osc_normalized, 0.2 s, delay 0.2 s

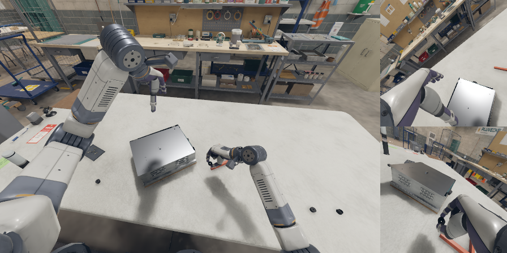R 504 -30 872, -9 32 -94, 71 68 17, 7, tips 16 30 124, 16 60 125, 7 44 66, -10 41 59, -21 41 54. L 548 194 1180, 0 0 -100, -100 0 0, 96, tips 15 12 123, 21 -106 124, 4 -106 125, -13 -107 122, -28 -104 102. Base. Camera 131 13 1465, 71 11 -70, 15 -99 0

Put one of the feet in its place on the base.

[0.092, 0.208, 0.079, 0.140, 0.205, -0.087, 1.00, 0.000, 0.000, 0.000, 0.000, 0.000, 0.000, 0.000, 0.000, 0.000, 0.000, 0.000, 0.000, 0.000, 0.000, 0.000, 0.000, 0.000, 0.000, 0.000, 0.000, 0.000, -1.00, 0.000, 0.000, 0.000, 0.000, 0.000, 0.000, 0.000, 0.000, 0.000, 0.000, 0.000, 0.000, 0.000, 0.000, 0.000, 0.000, 0.000, 0.000]
